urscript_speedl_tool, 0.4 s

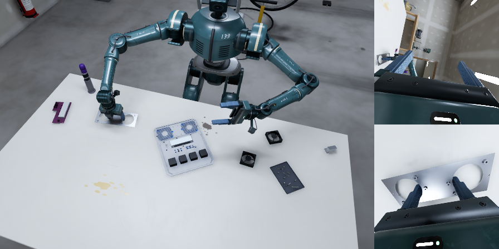R -397 1121 938, 3 98 19, 99 0 -15, 75. L 132 819 704, -96 -17 -23, 19 -98 -8, 110. Base. Camera 1136, 0 78 62, 100 0 0

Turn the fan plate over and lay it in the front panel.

speedl(in_tool([0.000, 0.000, 0.000, 0.00, 0.00, 0.00]), a=5) # right
rq_move(111) # right
speedl(in_tool([-0.106, -0.107, -0.077, -0.05, -0.69, 1.23]), a=5) # left
rq_move(0) # left
set_base([0.000, 0.000, 0.000])
